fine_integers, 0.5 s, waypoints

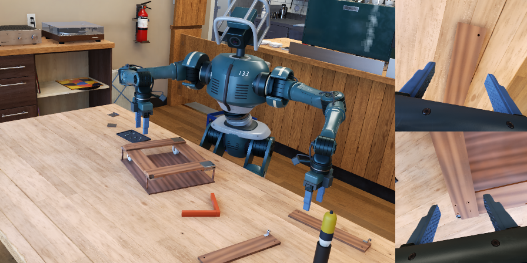R 468 -230 151, 0 0 -100, 56 83 0, 69. L 532 514 82, 0 0 -100, -96 27 0, 80. Base. Camera 1882 700 803, -84 -40 -36, -46 89 8
46772,-23010,15107,-9246,-30013,-67,6935,53201,51432,8179,-19018,24965,-56,7985,0,0,0

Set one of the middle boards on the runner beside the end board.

46773,-23013,15107,-9238,-30017,-60,6935,52486,51095,1349,-19238,24813,-52,7985,0,0,0
